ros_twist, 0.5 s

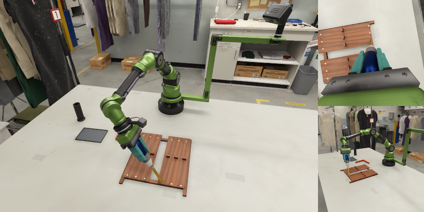R 543 -7 149, 8 51 -86, 100 1 10, 34. Camera 987 174 691, -80 -21 -56, -24 97 -2

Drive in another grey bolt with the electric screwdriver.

twist: {linear: {x: 0.000, y: -0.004, z: 0.055}, angular: {x: -0.32, y: 0.05, z: 0.00}}
gripper: {position: 0.024}
